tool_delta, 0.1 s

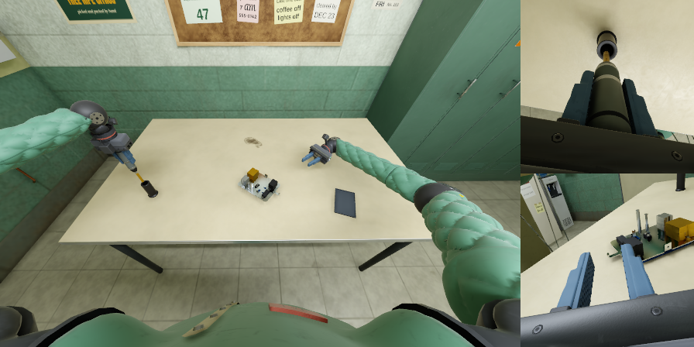R 238 611 636, -81 6 -58, -58 0 81, 31. L -550 497 524, 0 100 3, 100 0 1, 29. Base. Head -1 47. Camera 733, 0 74 67, 100 0 0

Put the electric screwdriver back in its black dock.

R500500500500500500500 L500500516500502500471 B500500500
